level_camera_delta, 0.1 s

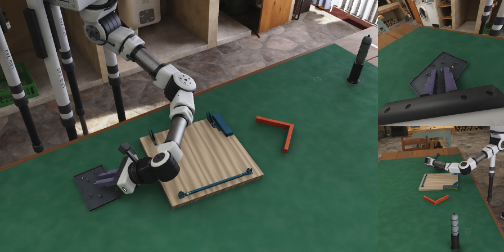R -257 866 717, -86 47 18, 20 0 98, 17. Base. Camera 896, 0 67 74, 100 0 0

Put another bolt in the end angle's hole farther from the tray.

R496501500500500500507
